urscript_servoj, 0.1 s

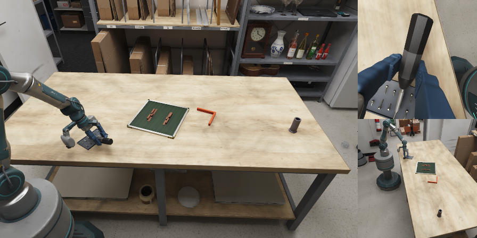R joints 24 15 129 -41 37 -51, 375 -261 51, -7 -40 -91, -87 48 -14, 33. Torso joints 11. Base. Camera -473 -708 926, 77 2 -63, 3 -100 1
servoj([0.4244, 0.2609, 2.2554, -0.7075, 0.6372, -0.8823])
rq_move(162)
set_torso([0.011])
set_base([0.000, 0.000, 0.0000])

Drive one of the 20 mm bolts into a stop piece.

servoj([0.4320, 0.2955, 2.1792, -0.5943, 0.7531, -0.9971])
rq_move(253)
set_base([0.000, 0.000, -0.0005])
